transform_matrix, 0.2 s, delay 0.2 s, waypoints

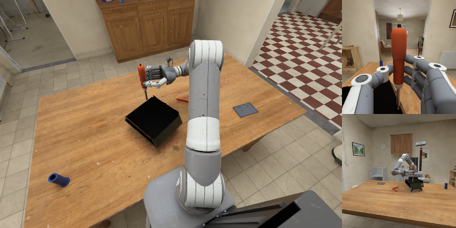R 611 -8 291, -1 100 1, 100 1 -4, 22, tips 0 -25 175, 30 21 178, 0 21 178, -30 22 178. Base. Camera 8 125 775, 56 -26 -79, -42 -91 0
matrix: 0.038 0.999 -0.007 0.611 -0.008 0.007 1.000 -0.008 0.999 -0.037 0.008 0.291; gripper: 0.022; thumb: 0.000 -0.025 0.175; index: 0.030 0.021 0.178; middle: 0.000 0.021 0.178; ring: -0.030 0.022 0.178
base: 0.000 0.000 0.000

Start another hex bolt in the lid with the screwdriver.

matrix: 0.037 0.999 -0.007 0.610 -0.010 0.007 1.000 -0.009 0.999 -0.037 0.010 0.297; gripper: 0.008; thumb: 0.000 -0.001 0.166; index: 0.030 0.009 0.174; middle: 0.000 0.008 0.173; ring: -0.030 0.010 0.174
